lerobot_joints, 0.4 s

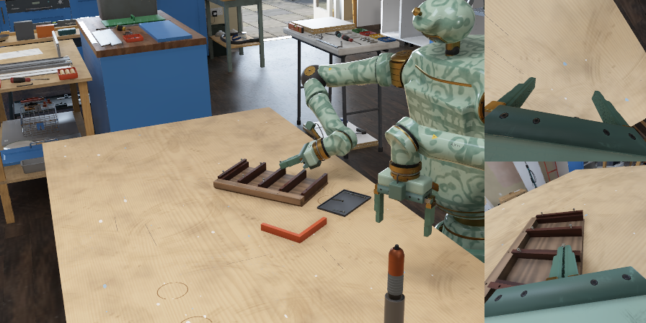R joints 95 50 -124 130 56 -135 0, 501 -319 812, 74 -52 -43, -57 -82 0, 2. L joints 97 67 -78 114 130 -119 -63, 471 329 902, 0 0 -100, -50 86 0, 110. Torso joints 214. Base. Camera 1199 1435 1598, -28 -88 -38, -94 32 -6
{"right_j1.pos": 94.8, "right_j2.pos": 49.8, "right_j3.pos": -123.7, "right_j4.pos": 129.8, "right_j5.pos": 56.3, "right_j6.pos": -134.7, "right_j7.pos": -0.2, "right_grip.pos": 2, "left_j1.pos": 97.2, "left_j2.pos": 67.0, "left_j3.pos": -78.4, "left_j4.pos": 114.1, "left_j5.pos": 130.0, "left_j6.pos": -118.6, "left_j7.pos": -62.7, "left_grip.pos": 100, "t1.pos": 214.3, "forward.pos": 0.0, "left.pos": 0.0, "turn_left.pos": 0.0}

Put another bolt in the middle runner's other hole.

{"right_j1.pos": 95.0, "right_j2.pos": 49.8, "right_j3.pos": -123.7, "right_j4.pos": 129.8, "right_j5.pos": 56.4, "right_j6.pos": -134.6, "right_j7.pos": -0.3, "right_grip.pos": 15, "left_j1.pos": 97.2, "left_j2.pos": 67.1, "left_j3.pos": -78.3, "left_j4.pos": 114.1, "left_j5.pos": 130.0, "left_j6.pos": -118.6, "left_j7.pos": -62.8, "left_grip.pos": 100, "t1.pos": 214.3, "forward.pos": 0.0, "left.pos": -0.2, "turn_left.pos": 0.0}
